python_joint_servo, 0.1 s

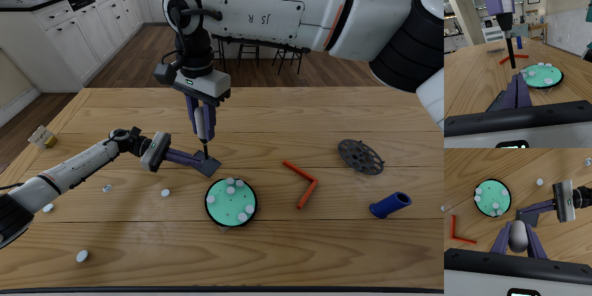R joints 104 1 -95 72 -75 90 -75, 471 48 225, 0 0 -100, 57 82 0, 33. L joints 44 37 -58 65 -43 76 -101, 469 75 83, -17 -96 -23, -98 17 0, 2. Torso joints 339. Base. Head 0 50. Camera 147 0 544, 64 0 -77, 0 -100 0
right.servo_j([1.819, 0.020, -1.655, 1.256, -1.312, 1.573, -1.302])
right.gripper.move(0.033)
left.servo_j([0.775, 0.641, -1.016, 1.128, -0.750, 1.319, -1.767])
left.gripper.move(0.002)
torso.move(0.339)
base.move(0.000, 0.000, 0.000)
head.move(-0.001, 0.873)

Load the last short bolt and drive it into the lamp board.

right.servo_j([1.820, 0.020, -1.654, 1.256, -1.311, 1.575, -1.301])
right.gripper.move(0.000)
left.servo_j([0.773, 0.636, -1.021, 1.155, -0.760, 1.291, -1.749])
left.gripper.move(0.003)
